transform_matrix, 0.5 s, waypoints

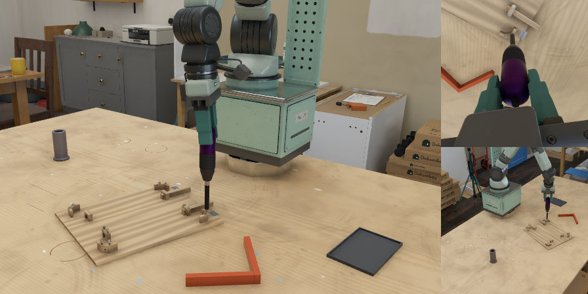R 371 87 202, -4 10 -99, -93 -38 0, 34. Camera 1094 614 485, -78 -53 -33, -57 82 2
matrix: 0.375 -0.926 -0.044 0.371 -0.921 -0.377 0.101 0.087 -0.110 0.003 -0.994 0.202; gripper: 0.034

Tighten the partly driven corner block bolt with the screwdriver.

matrix: 0.374 -0.926 -0.040 0.370 -0.922 -0.377 0.094 0.087 -0.102 0.002 -0.995 0.198; gripper: 0.000
